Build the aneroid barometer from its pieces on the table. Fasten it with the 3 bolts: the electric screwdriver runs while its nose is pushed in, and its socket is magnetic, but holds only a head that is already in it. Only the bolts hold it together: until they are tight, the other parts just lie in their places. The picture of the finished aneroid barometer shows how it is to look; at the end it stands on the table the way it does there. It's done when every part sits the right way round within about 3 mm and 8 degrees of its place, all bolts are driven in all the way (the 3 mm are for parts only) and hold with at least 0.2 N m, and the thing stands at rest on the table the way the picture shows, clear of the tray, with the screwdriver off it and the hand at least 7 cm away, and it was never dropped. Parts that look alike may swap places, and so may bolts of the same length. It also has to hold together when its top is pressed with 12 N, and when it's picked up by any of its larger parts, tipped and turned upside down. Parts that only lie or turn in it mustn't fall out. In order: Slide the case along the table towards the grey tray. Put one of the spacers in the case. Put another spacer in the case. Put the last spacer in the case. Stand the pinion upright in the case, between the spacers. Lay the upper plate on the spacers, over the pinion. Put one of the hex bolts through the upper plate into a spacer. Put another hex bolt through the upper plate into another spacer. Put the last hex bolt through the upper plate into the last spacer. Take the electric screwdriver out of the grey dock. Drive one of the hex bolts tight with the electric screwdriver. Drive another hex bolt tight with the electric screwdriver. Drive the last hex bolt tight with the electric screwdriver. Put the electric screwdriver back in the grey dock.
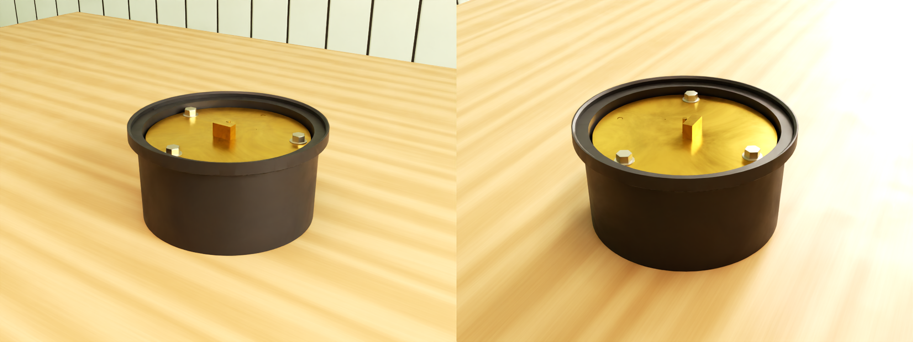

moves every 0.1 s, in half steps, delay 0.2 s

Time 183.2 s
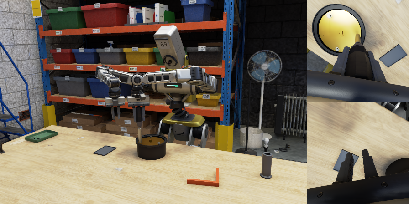C513 R443617631500600500597500522019e414555697 L480606584500600500400500491034e552549590

L500512500
L502512499
hold
L501514498
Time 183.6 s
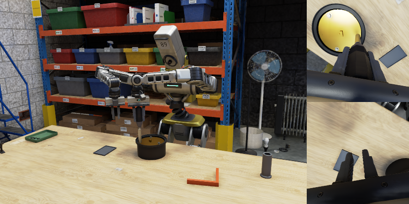C513 R443617631500600500597500522019e414555697 L480606584500600499400500490034e552549590

hold
hold
hold
hold
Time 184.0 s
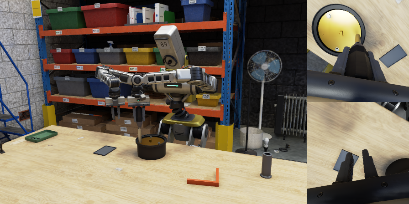C513 R443617631500600500597500522019e414555697 L480606584500600500400500491034e552549590

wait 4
L502512499
L502508499
L502502499
L502494499
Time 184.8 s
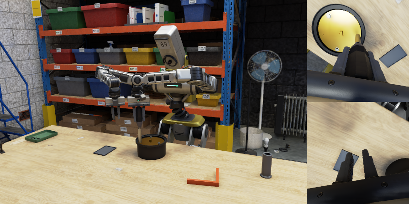C513 R443617631500600500597500522019e414555697 L480606584500600499400500491034e552549590

L500490500
L500484500
L502478499
L504480499
